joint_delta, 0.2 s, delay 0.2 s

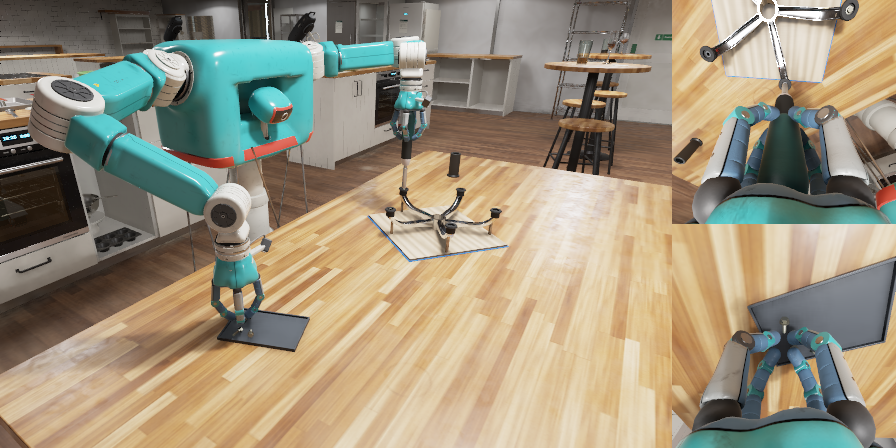R joints 54 77 -80 98 -97 60 -104, 409 -439 30, 0 0 -100, 75 -66 0, 16, tips 0 -15 123, 14 0 123, 0 15 123, -15 0 123. L joints 79 65 -68 114 -86 89 -15, 422 236 240, 3 -1 -100, 16 -99 1, 24, tips 0 16 123, 15 0 122, 0 -22 122, -22 0 122. Torso joints 453. Base. Camera 930 -890 512, -51 76 -41, 83 56 0

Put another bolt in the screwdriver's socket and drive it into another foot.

R501499500499500501500501t500500500i500500500m500500500r500500501 L494499497502492493501485t498483490i478495486m492532479r531496480
